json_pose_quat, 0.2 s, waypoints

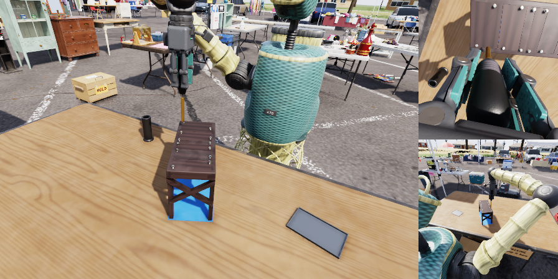R 670 -204 353, 0 -1 -100, 97 24 0, 33. Base. Camera 1244 162 564, -77 -36 -53, -45 89 5
{"arm": {"position": [0.670, -0.204, 0.353], "rotation": [0.002, 0.617, 0.787, -0.003], "gripper": 0.033}, "base": [0.000, 0.000, 0.000]}

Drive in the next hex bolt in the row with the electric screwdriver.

{"arm": {"position": [0.698, -0.191, 0.352], "rotation": [0.003, 0.617, 0.787, -0.002], "gripper": 0.023}}
